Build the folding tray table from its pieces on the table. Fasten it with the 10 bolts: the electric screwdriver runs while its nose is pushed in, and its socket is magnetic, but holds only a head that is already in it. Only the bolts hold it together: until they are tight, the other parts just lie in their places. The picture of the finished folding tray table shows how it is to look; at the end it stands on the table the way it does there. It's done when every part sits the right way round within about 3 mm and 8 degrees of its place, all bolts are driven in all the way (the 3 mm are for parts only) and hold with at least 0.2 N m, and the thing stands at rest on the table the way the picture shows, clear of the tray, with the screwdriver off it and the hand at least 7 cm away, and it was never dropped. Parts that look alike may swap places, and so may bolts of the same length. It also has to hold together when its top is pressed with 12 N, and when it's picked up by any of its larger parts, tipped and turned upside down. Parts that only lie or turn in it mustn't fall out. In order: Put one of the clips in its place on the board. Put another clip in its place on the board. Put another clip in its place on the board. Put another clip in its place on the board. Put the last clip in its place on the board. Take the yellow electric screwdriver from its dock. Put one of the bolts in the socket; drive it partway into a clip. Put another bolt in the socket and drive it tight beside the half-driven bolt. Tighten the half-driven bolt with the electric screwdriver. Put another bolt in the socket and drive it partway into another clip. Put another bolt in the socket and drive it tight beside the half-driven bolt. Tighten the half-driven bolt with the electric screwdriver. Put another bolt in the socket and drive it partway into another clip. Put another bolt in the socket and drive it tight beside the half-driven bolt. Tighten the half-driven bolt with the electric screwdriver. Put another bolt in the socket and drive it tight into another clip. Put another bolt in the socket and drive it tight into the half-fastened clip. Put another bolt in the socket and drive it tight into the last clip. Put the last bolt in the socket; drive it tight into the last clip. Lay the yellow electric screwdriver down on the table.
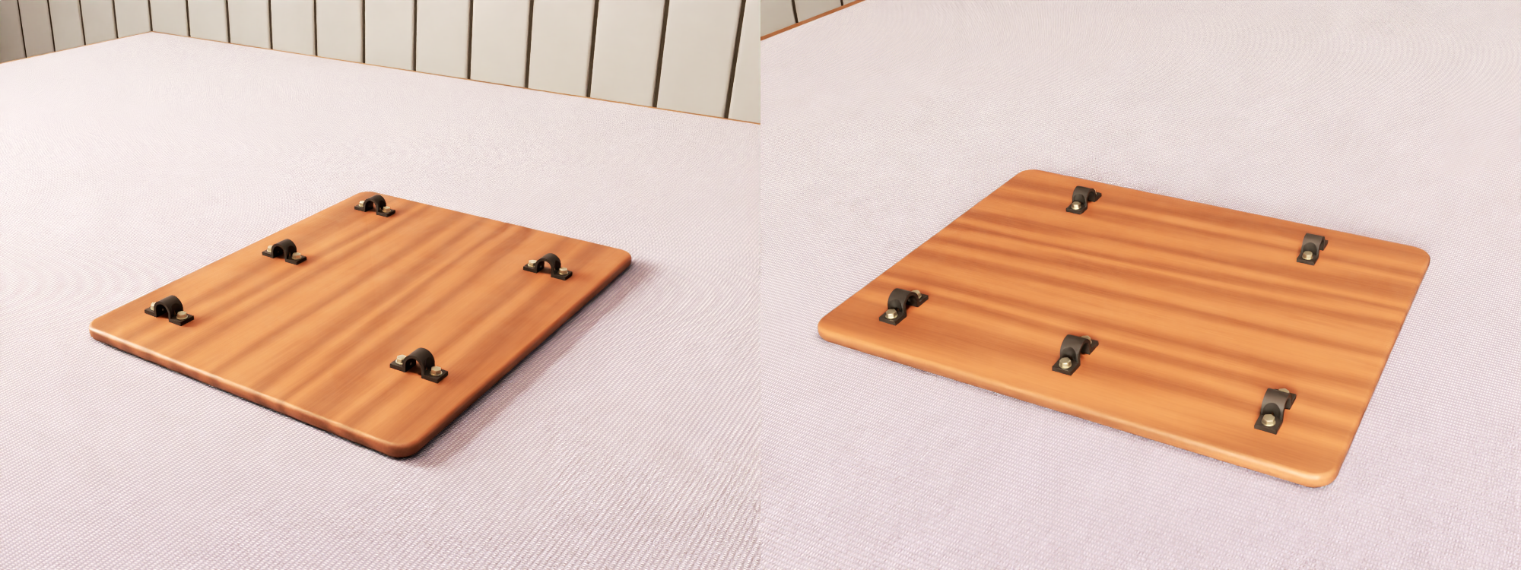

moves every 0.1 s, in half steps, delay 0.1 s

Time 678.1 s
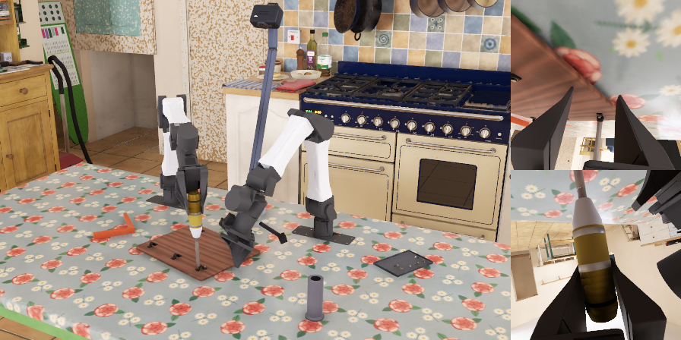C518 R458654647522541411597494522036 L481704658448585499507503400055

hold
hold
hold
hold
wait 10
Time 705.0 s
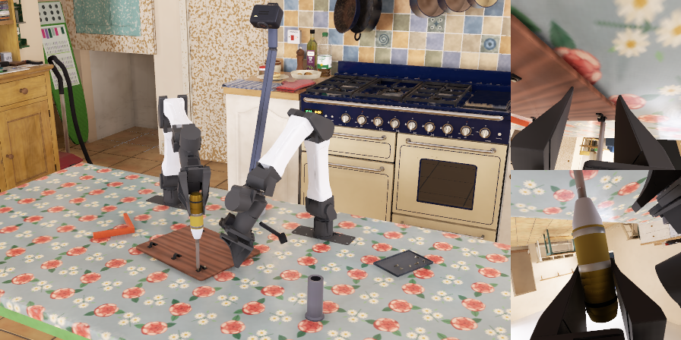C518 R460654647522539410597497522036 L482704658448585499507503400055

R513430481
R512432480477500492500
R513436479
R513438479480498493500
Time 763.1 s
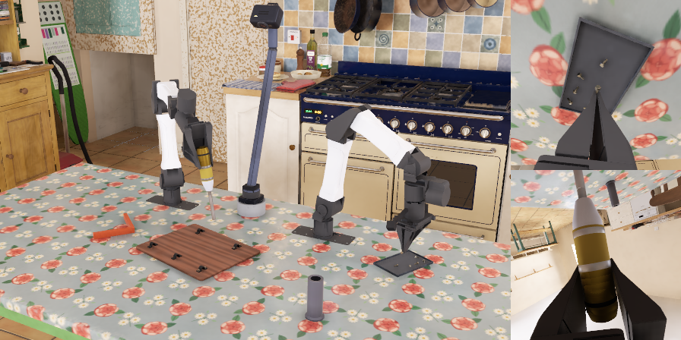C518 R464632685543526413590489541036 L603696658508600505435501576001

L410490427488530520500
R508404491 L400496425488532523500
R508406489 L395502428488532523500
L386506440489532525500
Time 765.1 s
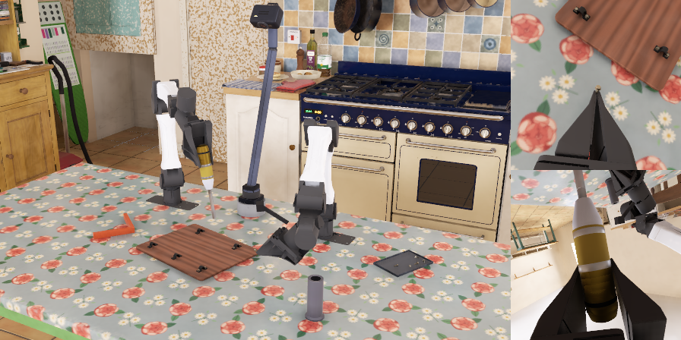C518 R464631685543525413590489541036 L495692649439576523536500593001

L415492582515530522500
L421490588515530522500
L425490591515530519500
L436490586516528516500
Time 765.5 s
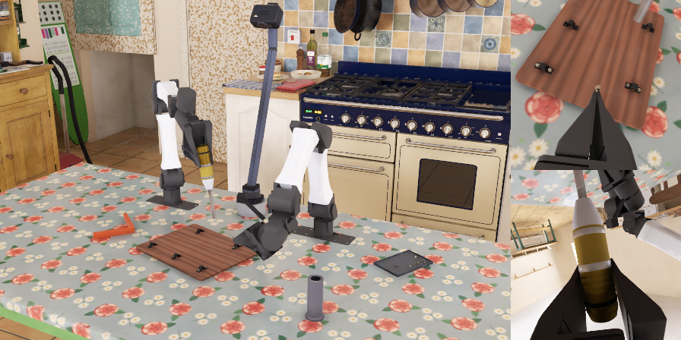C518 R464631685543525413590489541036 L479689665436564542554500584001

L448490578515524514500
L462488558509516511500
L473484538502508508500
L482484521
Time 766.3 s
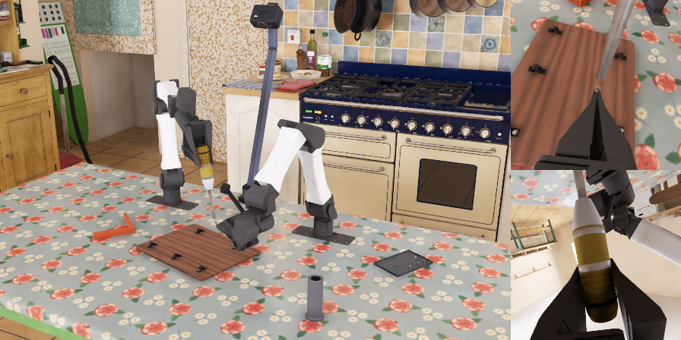C518 R464631685543525413590489541036 L467685680438555556567499574001

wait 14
L495492503499500503500
L495498503501500502500
L496504505503500501500
L497510504503502498500
L496512505
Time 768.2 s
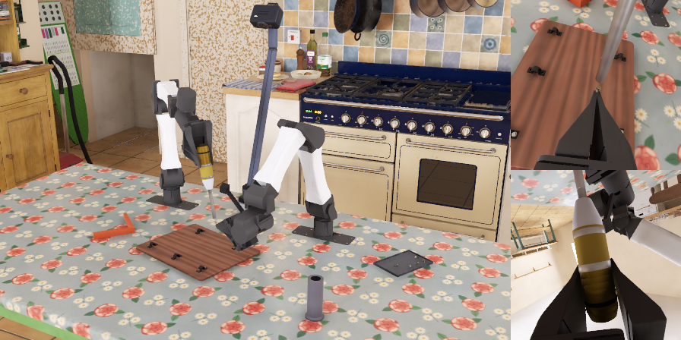C518 R464631685543525413590489541036 L467685680438555556567499574001

L495502503506500503500
L492488502507500508500
L492484502508500509500
L494486501507498508500
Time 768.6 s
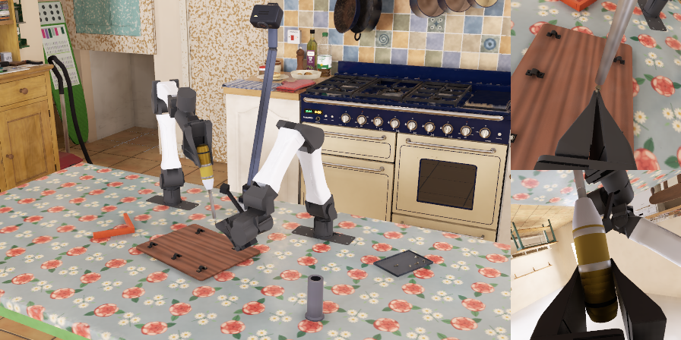C518 R464631685543525413590489541036 L467685681437552558567498574001

L494488501506500506500
L495490503506500506500
L496490500504500507500
L495492503504500507500
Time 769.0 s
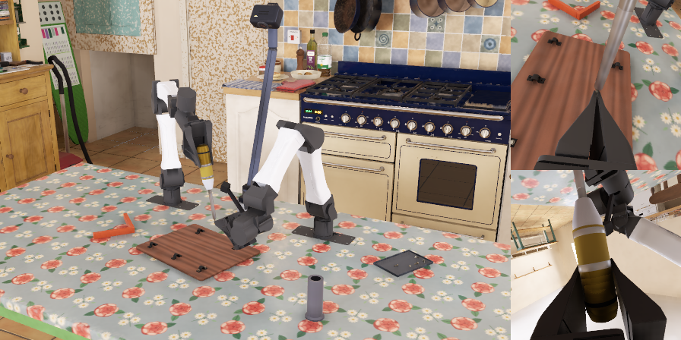C518 R464631685543525413590489541036 L466683681435549559567498575001

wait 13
L497500499500500500500
L499510498495500496500
L500508496493500495500
L498496497493500499500
L496490497
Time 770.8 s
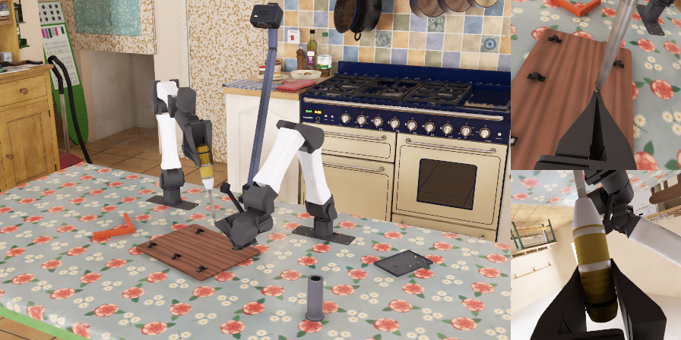C518 R464631685543525413590489541036 L466684681436551558567498575001

L496490497495500503500
L497492499
L498494501499500503500
L499494503502500503500
L497490504
L496490505503500505500
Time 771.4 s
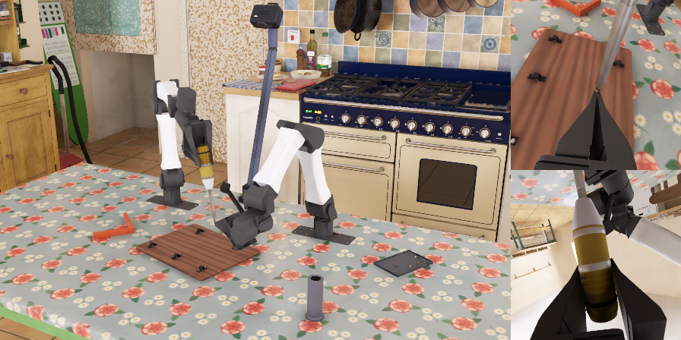C518 R464631685543525413590489541036 L466683681436550558567499575001

L497490502
L497490502503500505500
hold
hold
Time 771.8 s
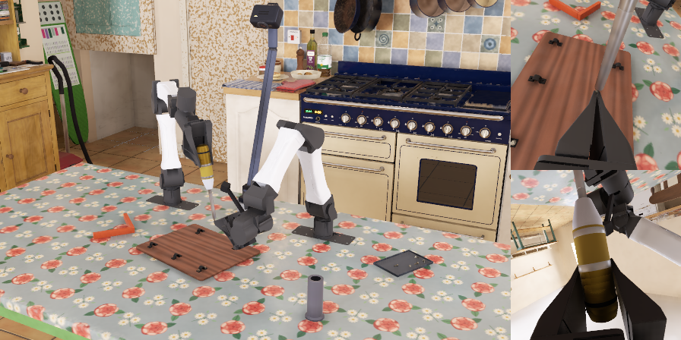C518 R464631685543525413590489541036 L466683681435549559567499575001

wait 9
L499496503
L500504500497500499500
L500510500494500494500
L502506499492502498500
L502492499490502503500
L500488500491502505500
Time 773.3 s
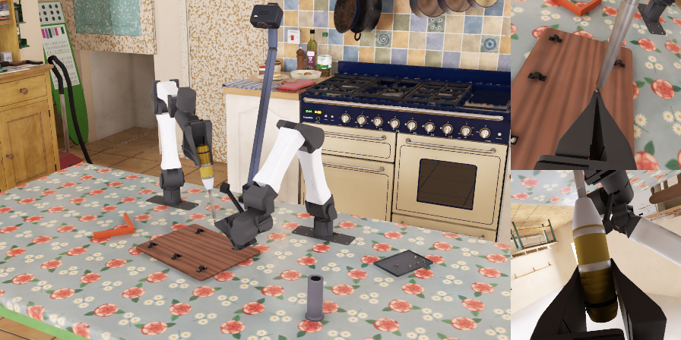C518 R464631685543525413590489541036 L466684680436551558567499575001

L498490501
L498496501497502502500
L498498501501500502500
hold
L498494501502500503500
L497492502503500505500
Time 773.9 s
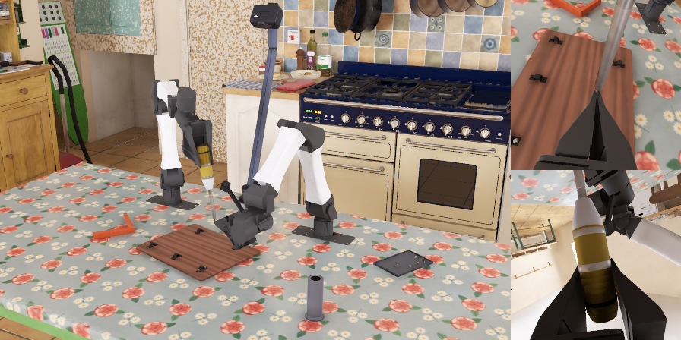C518 R464631685543525413590489541036 L466683680436551557567501574001

L496490505
L497492502502500503500
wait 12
R508436491479498491500 L495484503504500507500
R507474496493498495500 L491466500506500515500
R503514501505498502500 L487446501508500523500
R504554507517498506500 L481424504513500532500
R501578511526498510500 L481410504516500537500
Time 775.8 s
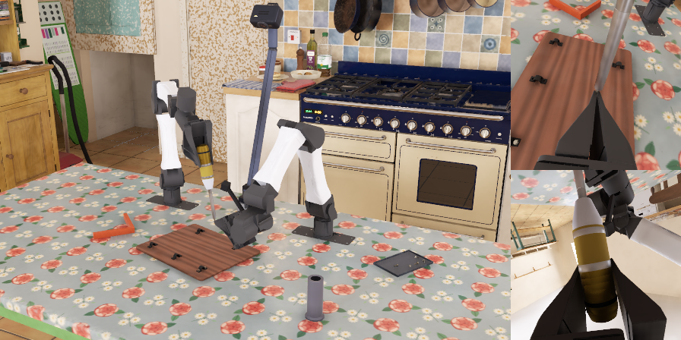C518 R464632685543526414590489542036 L466682681435549558567501574001

R500588512530498513500 L481406504514502538500
R499576510526498510500 L483414503512502534500
R499536503514498504500 L487436501510500526500
R501498497500500500500 L488458500507500517500
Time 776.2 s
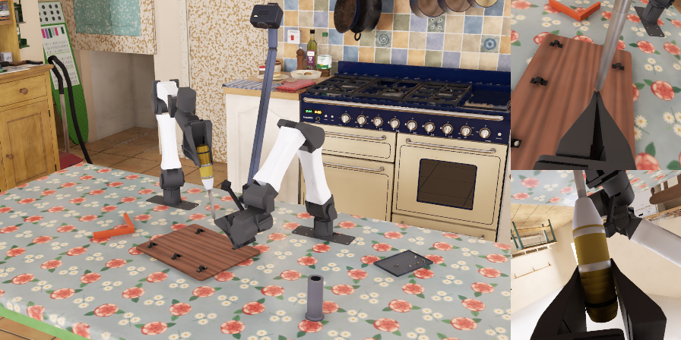C518 R464632685543526413590489541036 L466682681435549558567501574000

R505462497488498495500 L494478501503500510500
R502442495482500492500 L496490500503500505500
R505440497481498490500 L496490500502500503500
R505440497
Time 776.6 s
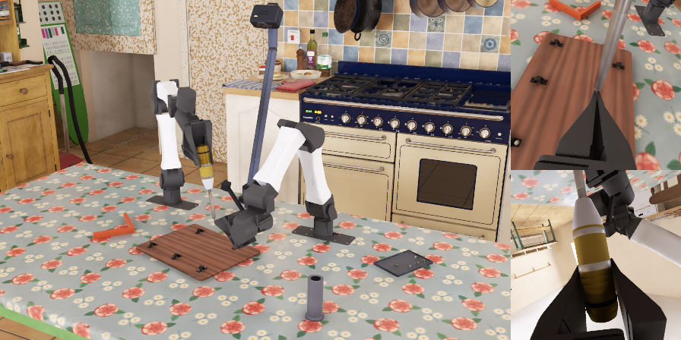C518 R464631685543525413590489541036 L466682680435550558567501574001

hold
L496490500
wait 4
L496490500
hold
hold
R505442497
R506468499490498494500 L494474501504500511500
R505500502500498500500 L490456503506500519500
R501540506514498504500 L485432506511500528500
R498580513528498509500 L483410507515500535500
R498596517532496512500 L483400507515500540500
R499602519535496513500 L483398507515500540500
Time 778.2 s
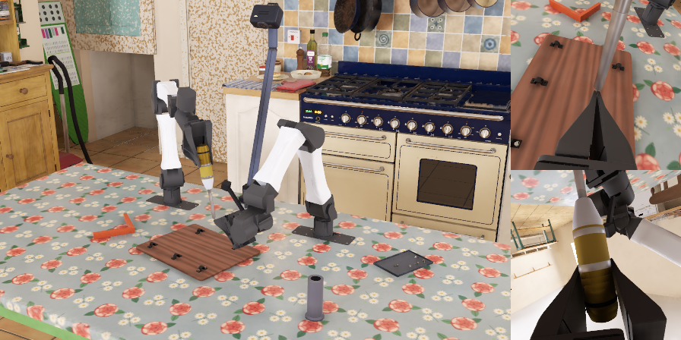C518 R464632685543526414590489541036 L466681681434548558567502574001

R500574512526498509500 L485418506511502533500
R499532503512498505500 L489444504508500523500
R502492499497498499500 L491466500503500514500
R504454495485500494500 L497484502501500506500
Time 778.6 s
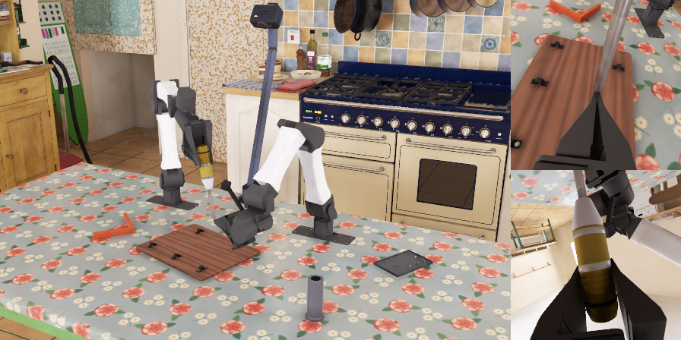C518 R464631685543526413590489542036 L466681680434548558567501575000

R504444495482500492500 L498490501500500504500
R502444495
R504444495482498492500 L497490504
hold
L498490501500500504500
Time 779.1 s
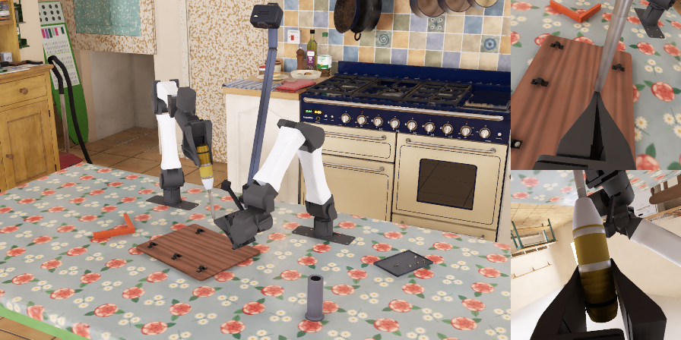C518 R464631685543525413590490541036 L466682680434548558567502574000

hold
hold
hold
hold
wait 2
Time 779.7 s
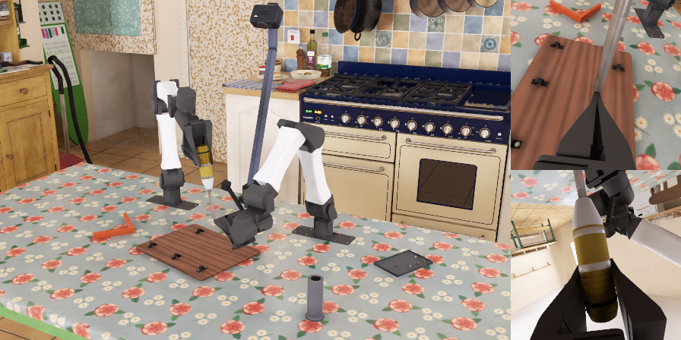C518 R464631685543525413590490542036 L466682680434548558567502574000

hold
hold
hold
hold
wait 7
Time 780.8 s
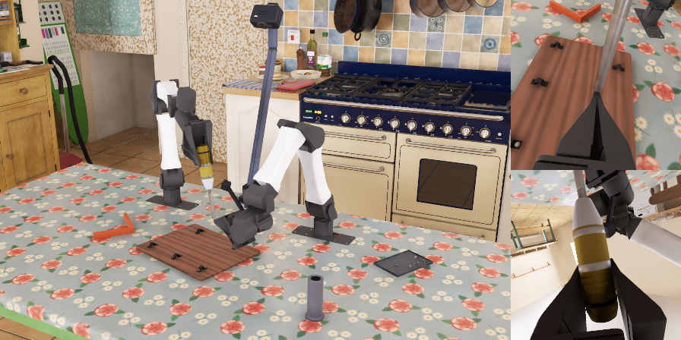C518 R464631685543525413590490542036 L466682680434548558567502574000

hold
hold
hold
hold
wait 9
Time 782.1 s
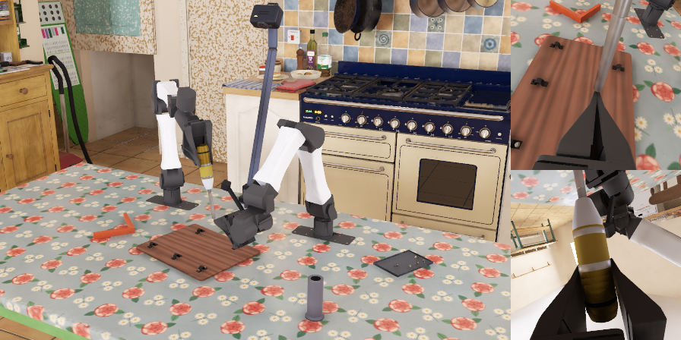C518 R464631685543525413590490542036 L466682680434548558567502574000

hold
hold
hold
hold
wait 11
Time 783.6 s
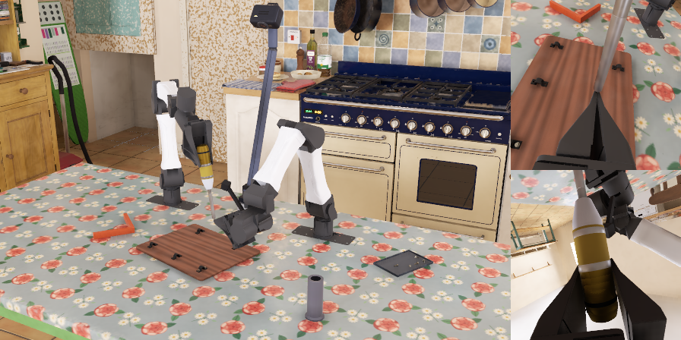C518 R464631685543525413590490542036 L466682680434548558567502574000

hold
hold
L498490501499500503514
L498490501499500503510
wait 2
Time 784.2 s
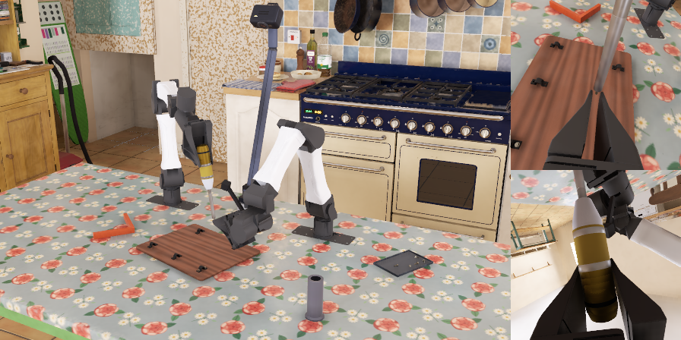C518 R464631685543526413590490542036 L466682681434548558567501574010

hold
hold
hold
hold
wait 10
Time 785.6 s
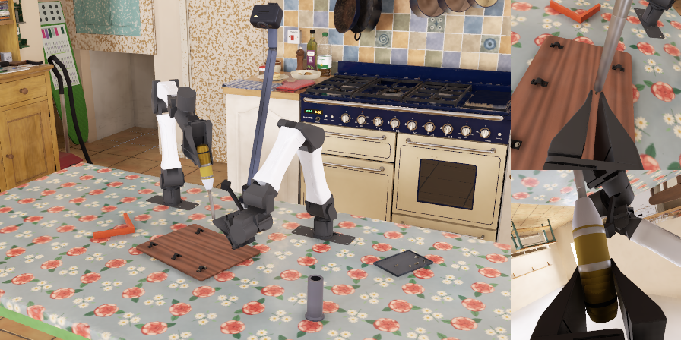C518 R464631685543526413590490542036 L466682681434548558567501574010

hold
hold
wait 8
R504438495 L501496497
R503426494478498489500 L503506489501500502500
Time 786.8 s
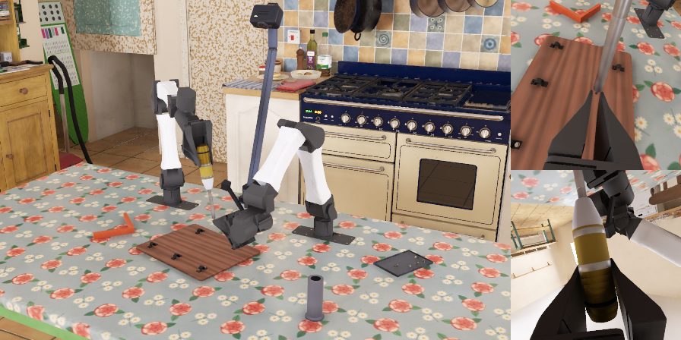C518 R464631685543526413590490542036 L466682681434548558567502574010

R501416490475500489500 L509516483498502501500
R497412486474502490500 L518522476492506502500
R486414476474506491500 L522522478482514508504
R472422458474512494500 L514518492467528519500
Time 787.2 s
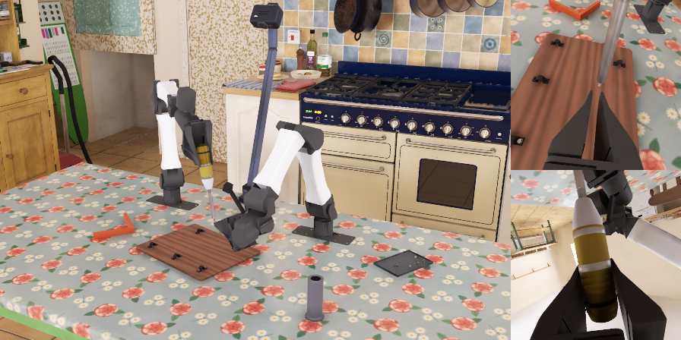C518 R463631685542526413591490541036 L468684678435549558568504573010

R456436442475518496500 L505514502457540526504
R443452431477522499500 L504514500450544530500
R435462426478524501500 L503516501449548531504
R430464425479524503500 L504518503449550531500
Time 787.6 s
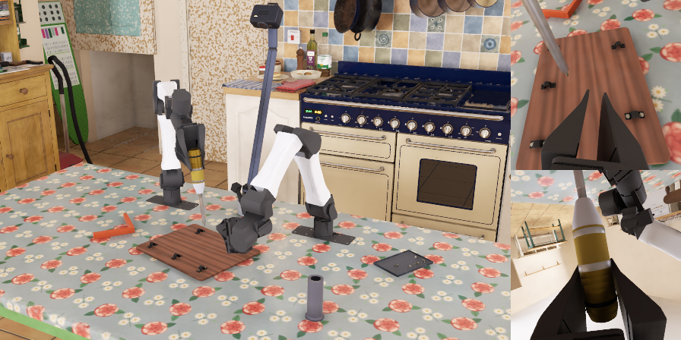C518 R456634678533529410594492532036 L470686677439554558579535551018

R432468428479524503500 L502520499450552530504
R435476438480522502500 L502522495450554530500
R448478449480518502500 L501522490451554532503
R464474461478512501500 L502520487453554531500
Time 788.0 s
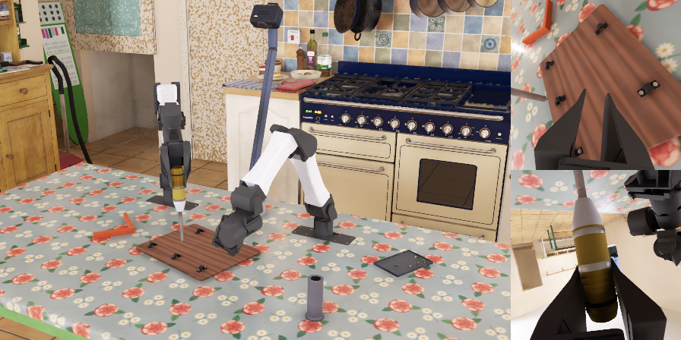C518 R443645668518536409598496518036 L470689677446561558577564505026

R480474468 L502516483455556530504
R490472474 L498510480455558530500
R495466475 L497506479458558531504
L496506477458558531500
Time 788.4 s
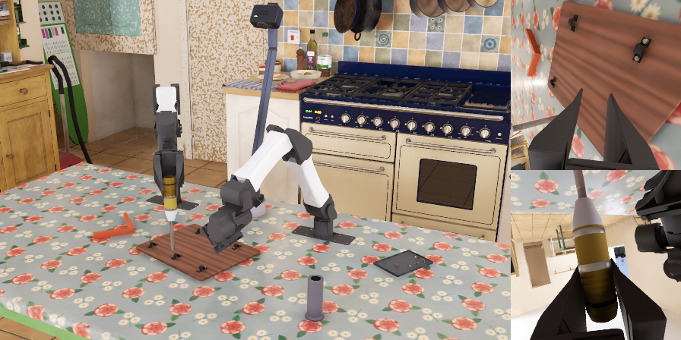C518 R438651666514537408599497513036 L470691673452568556549573453037

R497446479 L494506473459560530504
L492506470458562528500
R497442479476502498500 L489508467461562529503
L487508468461562529500
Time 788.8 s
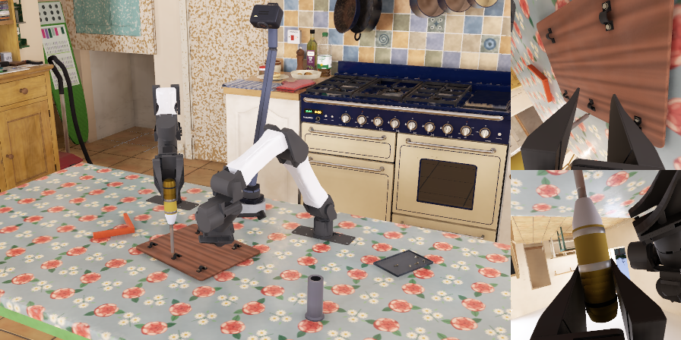C518 R438652666514537408599497513036 L469691668457573554513563424041

L482512469463564528504
L480514468464564525500
L475518468465566527504
L472522470465566527500
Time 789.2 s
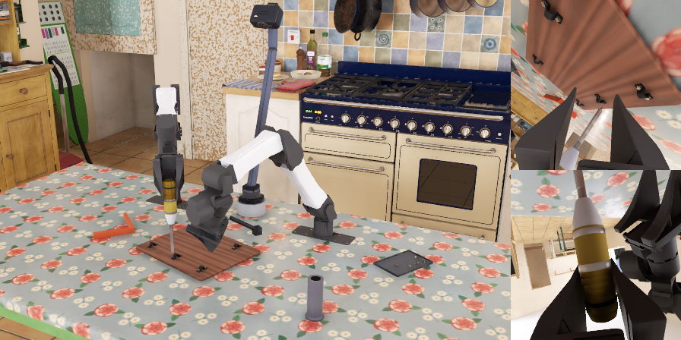C518 R438652666513537408599497513036 L465692661463578550467539414048

L468526472466564526503
L466530473467562523500
L469536478472554520500
L480546488484536512500
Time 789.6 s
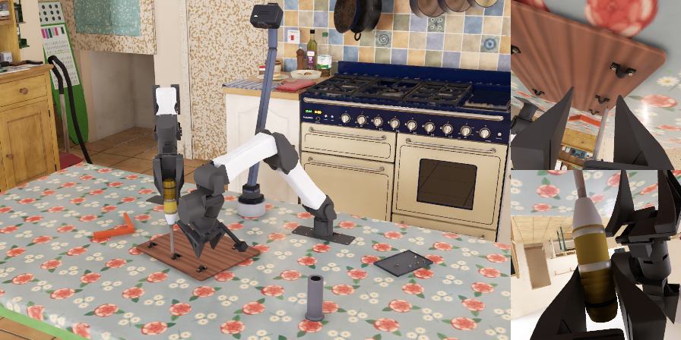C518 R438652666513537408599497513036 L459695655468583546428510432055

L488550495491520505500
L498546501
L501538502498504497504
hold
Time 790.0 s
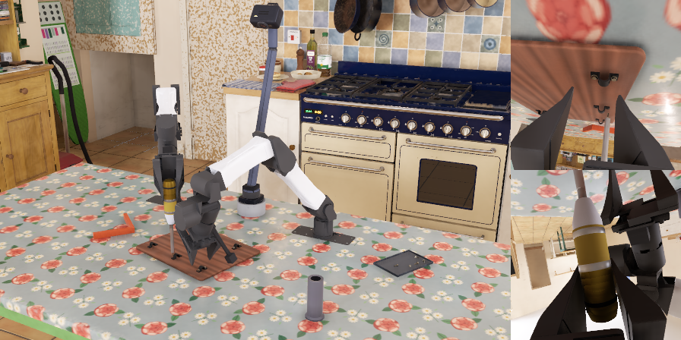C518 R438652666513537408599497513036 L456702654470585544417500444055

L502522503500504496497
hold
hold
L501516502499502498500
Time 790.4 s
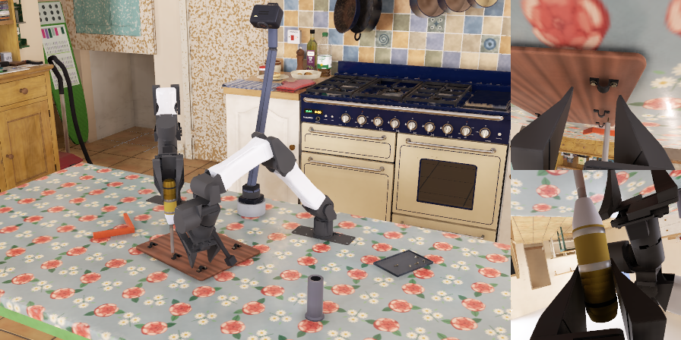C518 R438652666513537408599497513036 L457703654471585544417501444056

hold
hold
hold
hold
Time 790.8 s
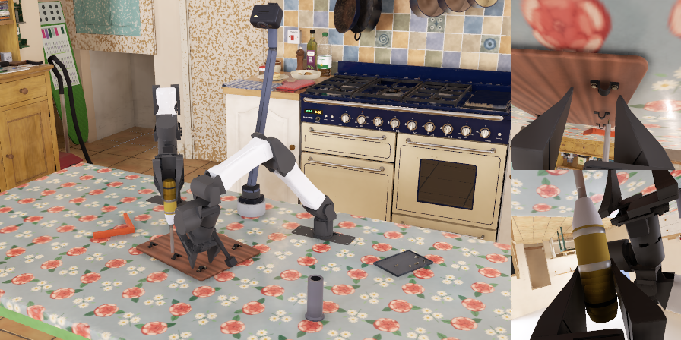C518 R438652666513537408599497513036 L457703654471585544417501444056

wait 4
L500510500
L500508500501500497500
L498510501
L497512502
L500514500503500496500
L503518501
L504524503502500495500
L506530503502500492500
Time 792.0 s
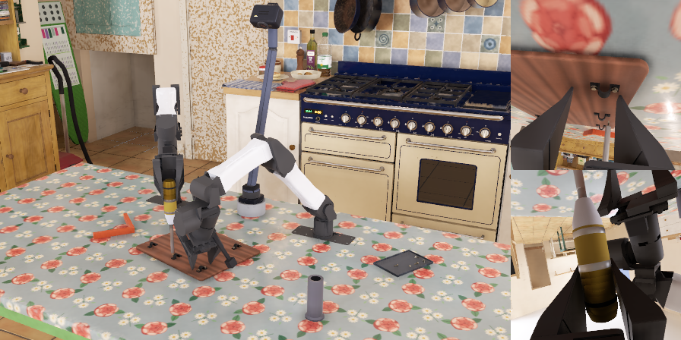C518 R438652666513537408599497513036 L457704654471585545417502444056

L514538501503500489500
L517546502502500487500
L515548506
L518548504504500486500
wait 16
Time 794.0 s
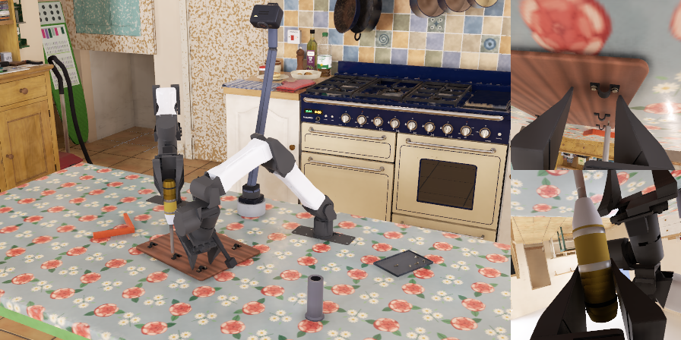C518 R438652666513537408599497513036 L457704654471585545417502444056

hold
hold
hold
hold
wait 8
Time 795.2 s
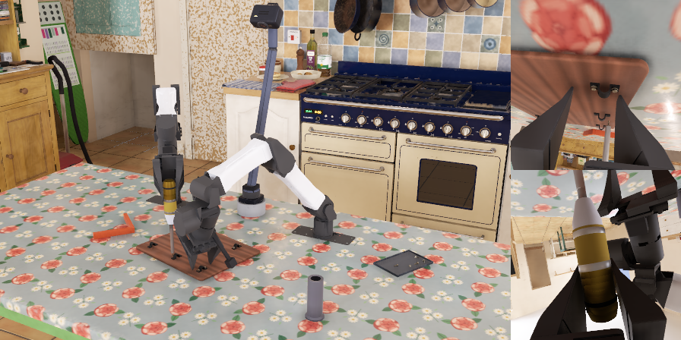C518 R438652666513537408599497513036 L457704654471585545417502444056

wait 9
R501438481
R502438483476502495500
R500438484
R501438486476500495500
hold
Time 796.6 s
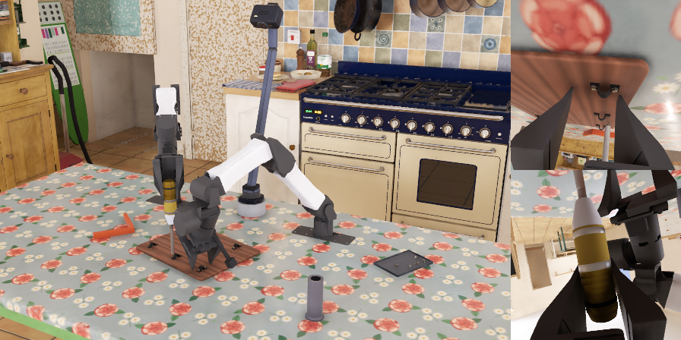C518 R438652666514538408599497513036 L457704654471585545417502444056

hold
hold
hold
hold
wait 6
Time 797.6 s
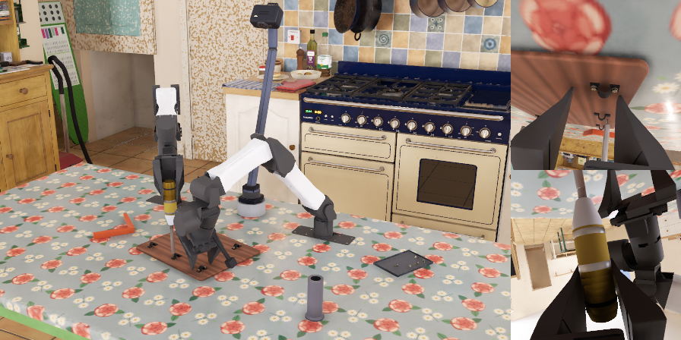C518 R438653666514538408599496513036 L457704654471585545417502444056

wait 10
R502430483
R502428483475500496500
R501424481473500497500
hold
R500430479475500496500
R502436478477500497500
R504440479
R503442477
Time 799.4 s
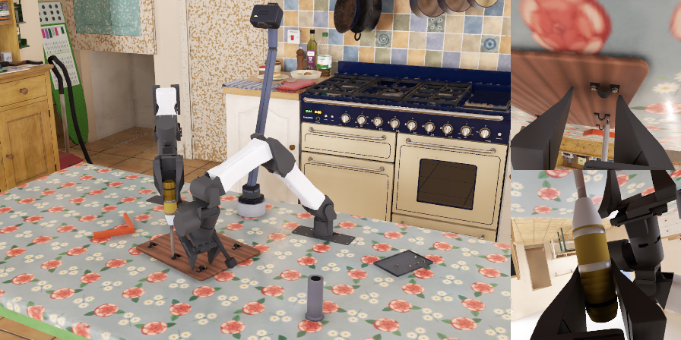C518 R439653666514538409599496513036 L457704654471585545417502444056

R502444476477500497500
R500448475
R502446476480500497500
R504444475
R504444475
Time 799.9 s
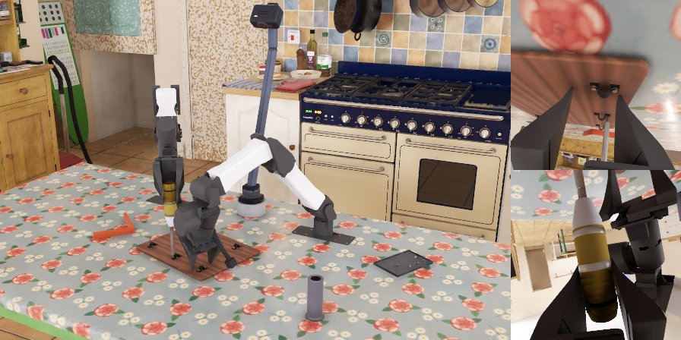C518 R438655666514540409599496513036 L457704654471585545417502444056

R501442474
R500444472
R505446472
R504446475480500497500
hold
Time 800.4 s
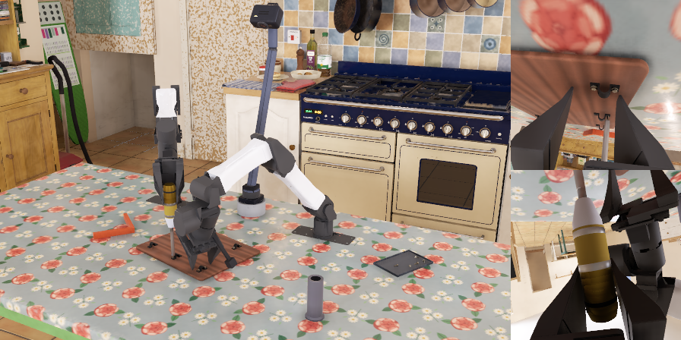C518 R439655665514540409599496513036 L457704654471585545417502444056

R503438477477500497500
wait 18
R503426480475500496500
R504410486470500496500
R505406488
R499408487469500497500
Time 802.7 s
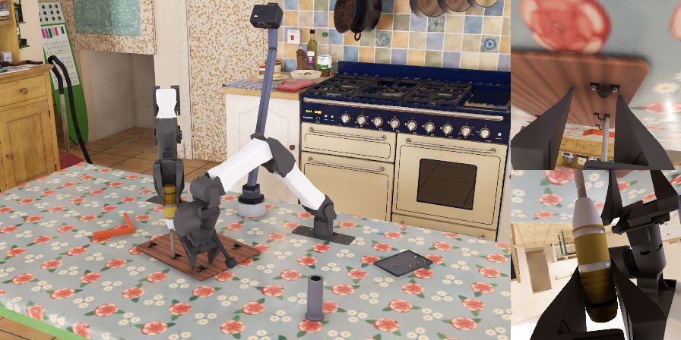C518 R439656665514540409599497513036 L457704654471585545417502444056

hold
R504408486469498497500
R505416484471500498500
R506426483473500497500
R503430480475500496500
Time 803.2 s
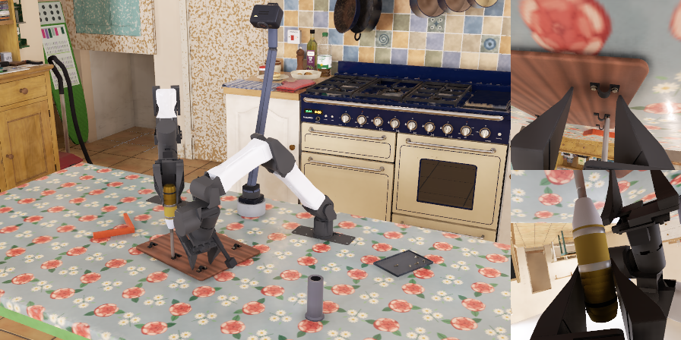C518 R439656665514540409599497514036 L457704654471585545417502444056

R504432479
R506436478476498498500
R503440477477500497500
R505442476
R502446476
R506448474480498497500
R506450474
R507452475
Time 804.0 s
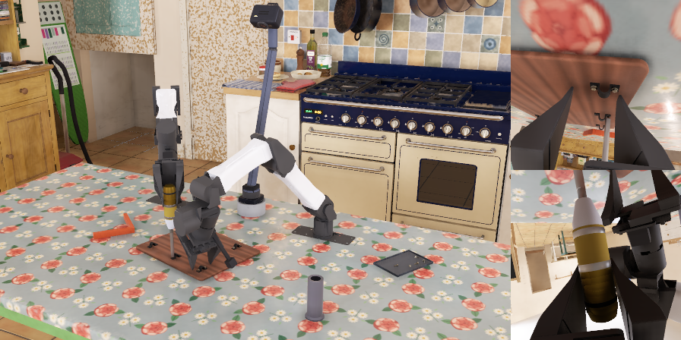C518 R438656665514541410599497514036 L457704654471585545417502444056

R505450476480500497500
hold
R502450476
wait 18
R504462482485500497500
